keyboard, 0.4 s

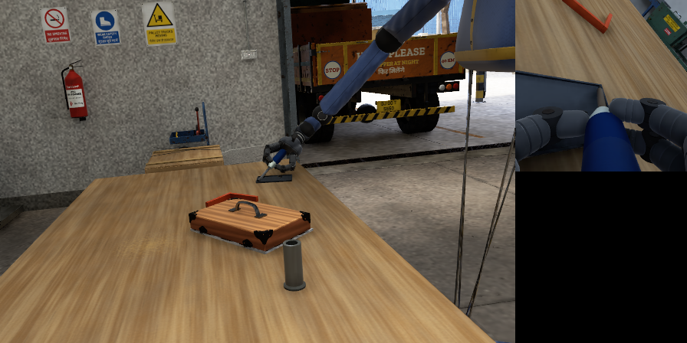R 29 409 1859, -64 45 -62, -75 -54 39, 18, tips 0 -21 157, 15 16 159, -15 22 159. Base. Camera 1222, -2 23 97, 100 8 0

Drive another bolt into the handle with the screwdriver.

> d1 r1 k12 e10 l13 x15
